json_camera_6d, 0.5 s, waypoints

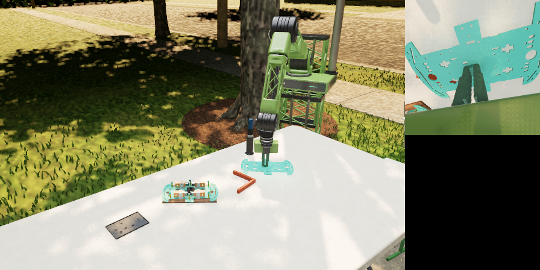R 311 158 1670, 3 91 41, 99 2 -11, 7. Base. Camera 1641, -2 -91 -41
{"arm": {"position": [0.311, 0.158, 1.670], "rotation": [0.108, -0.412, 0.905, 0.994, 0.021, -0.109], "gripper": 0.007}, "base": [0.000, 0.000, 0.000]}

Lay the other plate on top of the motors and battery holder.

{"arm": {"position": [0.116, 0.157, 1.634], "rotation": [0.006, -0.410, 0.912, 1.000, -0.016, -0.014], "gripper": 0.000}, "base": [0.000, 0.000, 0.000]}
